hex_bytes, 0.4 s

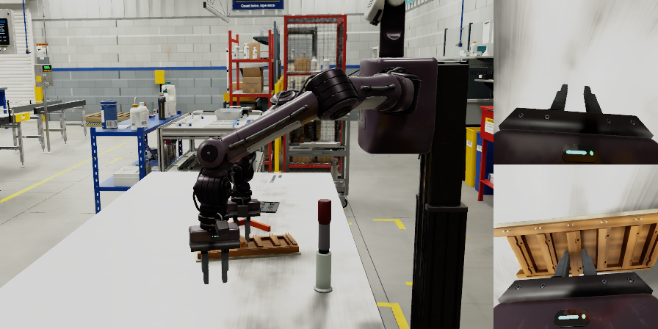R -20 534 1564, 2 100 -7, 98 0 17, 21. L -77 480 1137, 0 100 0, -98 0 -18, 31. Base. Camera 1336, 0 19 98, 100 1 0

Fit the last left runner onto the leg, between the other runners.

8007F98547FC8C3800FFF800800800800800800B78800800800
